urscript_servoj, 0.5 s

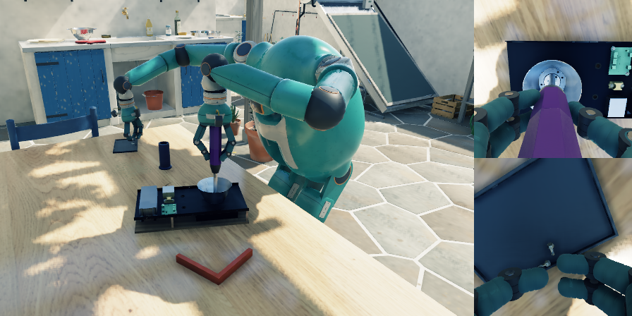R joints 68 83 -63 81 96 -77 147, 478 -471 25, -10 5 -99, -69 -72 4, 7, tips 0 -13 129, 12 11 131, -12 11 131. L joints 89 65 -53 116 -88 101 47, 444 182 188, 2 1 -100, 92 -40 1, 22, tips 0 20 145, 12 -20 146, -12 -19 146. Torso joints 429. Base. Camera 892 1031 590, -48 -78 -39, -86 52 1
servoj([1.1902, 1.4426, -1.1013, 1.4053, 1.6746, -1.3397, 2.5662]) # right
rq_move(241) # right
set_thumb([0.000, -0.013, 0.129]) # right
set_index([0.012, 0.011, 0.131]) # right
set_middle([-0.012, 0.011, 0.131]) # right
servoj([1.5620, 1.1356, -0.9197, 2.0266, -1.5393, 1.7588, 0.8262]) # left
rq_move(210) # left
set_thumb([0.000, 0.020, 0.145]) # left
set_index([0.012, -0.020, 0.146]) # left
set_middle([-0.012, -0.019, 0.146]) # left
set_torso([0.429])
set_base([0.000, 0.000, 0.0000])

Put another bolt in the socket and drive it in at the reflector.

servoj([1.1815, 1.4189, -1.1040, 1.3681, 1.6682, -1.3289, 2.5526]) # right
rq_move(240) # right
set_index([0.012, 0.012, 0.130]) # right
set_middle([-0.012, 0.011, 0.130]) # right
servoj([1.5639, 1.1351, -0.9188, 2.0257, -1.5373, 1.7607, 0.8265]) # left
rq_move(240) # left
set_thumb([0.000, 0.005, 0.139]) # left
set_index([0.012, -0.007, 0.141]) # left
set_middle([-0.012, -0.007, 0.142]) # left
